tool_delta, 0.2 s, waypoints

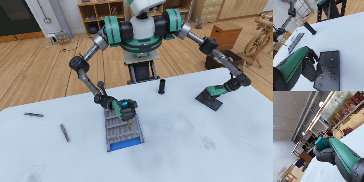R -8 446 345, 100 -7 4, 3 -19 -98, 0, tips 36 65 102, 20 36 71, 5 34 71, -9 29 68, -20 28 67. L 435 662 562, -8 100 -2, 96 7 -27, 0, tips 17 -37 106, 19 -57 108, 6 -44 74, -9 -40 66, -21 -39 60. Base. Camera 694, -4 71 70, 100 5 0

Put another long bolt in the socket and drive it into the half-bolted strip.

R500499500500499501500t497510494i501509483m500510482r499511481l498511481 L500500504499500500500t500500500i500500500m501501499r500500500l500500500 B500500500
